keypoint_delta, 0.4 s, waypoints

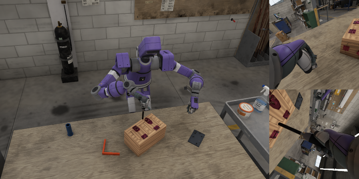R 98 1010 978, 3 33 -94, 100 7 6, 0, tips 65 96 78, 21 30 73, 5 27 61, -12 25 59. L 472 1194 1150, -27 96 -6, -12 2 99, 0, tips 18 -40 106, 19 -54 107, 7 -44 64, -10 -42 56. Base. Camera 1386, 2 64 77, 100 -3 0

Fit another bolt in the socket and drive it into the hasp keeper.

R499499500499501500499501500t500499502i500499495m499502498r500502495 L499500500500499500500499500t500497499i501503499m500500500r500500500 B494534536
